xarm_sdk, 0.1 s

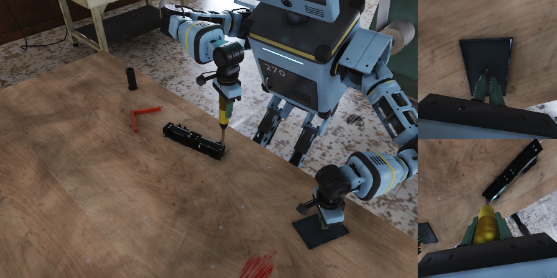R 451 -28 223, 0 0 -100, -37 -93 0, 35. L 479 405 29, -11 9 -99, -66 -75 1, 10. Base. Camera 1111 494 879, -54 -49 -68, -67 74 1
right.set_servo_cartesian([450.7, -28.4, 222.7, 179.8, -0.2, -21.8])
right.set_gripper_position(267)
left.set_servo_cartesian([478.8, 404.8, 28.8, 179.7, 8.3, -41.3])
left.set_gripper_position(76)
base.move(0.0, 0.0, 0.0)

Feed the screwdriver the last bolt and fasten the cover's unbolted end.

right.set_servo_cartesian([450.7, -29.2, 223.1, 180.0, -0.1, -21.8])
right.set_gripper_position(194)
left.set_servo_cartesian([478.6, 404.8, 29.0, 179.7, 8.3, -41.3])
left.set_gripper_position(77)
base.move(0.0, -0.1, 0.0)
